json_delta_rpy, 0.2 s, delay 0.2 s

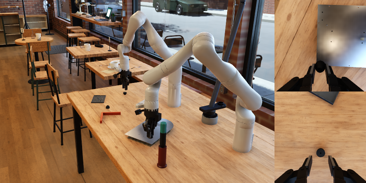R 292 -688 830, 0 0 -100, 0 -100 0, 42. L 488 93 846, 2 1 -100, -87 -50 -2, 26. Camera 1146 1254 1576, -42 -84 -35, -90 44 0

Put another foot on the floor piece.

{"right": {"position": {"x": 0.2, "y": 0.1, "z": -10.0}}, "left": {"position": {"x": -0.4, "y": -0.2, "z": -7.7}, "grip": 0.00}}
